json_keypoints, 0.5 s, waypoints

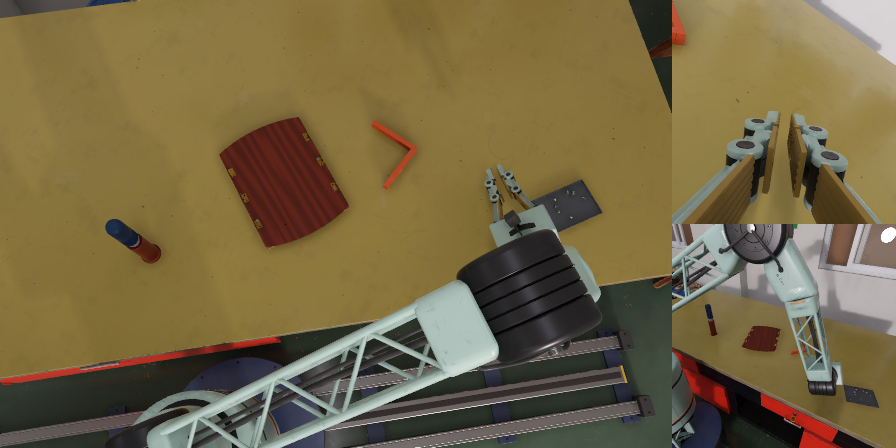R 532 -744 66, 88 -4 -47, 16 -91 38, 11. Base. Camera 107 -308 1235, 30 -3 -95, -14 -99 -1
{"arm": {"points": [426.3, -739.7, 122.4, 529.8, -730.3, 60.3, 534.7, -758.5, 71.9]}, "base": [0.0, 0.0, 0.000]}

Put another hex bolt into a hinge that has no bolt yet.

{"arm": {"points": [379.6, -827.5, 89.5, 490.8, -856.2, 51.4, 480.3, -885.0, 55.1]}, "base": [0.0, 0.1, 0.000]}
